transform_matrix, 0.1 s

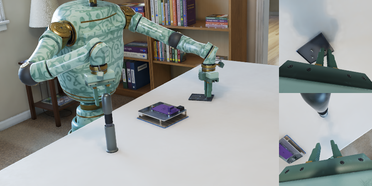R 460 -373 923, -1 0 -100, -50 -87 0, 33. L 615 194 788, -3 -5 -100, 87 -50 0, 11. Base. Camera 1507 -1424 1476, -59 73 -34, 79 61 -8
right matrix: 0.866 -0.499 -0.006 0.460 -0.499 -0.866 0.003 -0.373 -0.006 0.000 -1.000 0.923; gripper: 0.033
left matrix: 0.501 0.865 -0.026 0.615 0.864 -0.501 -0.046 0.194 -0.053 0.001 -0.999 0.788; gripper: 0.011
base: 0.000 0.000 0.000

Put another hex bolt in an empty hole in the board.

left matrix: 0.500 0.866 -0.025 0.615 0.864 -0.501 -0.047 0.193 -0.054 0.002 -0.999 0.784
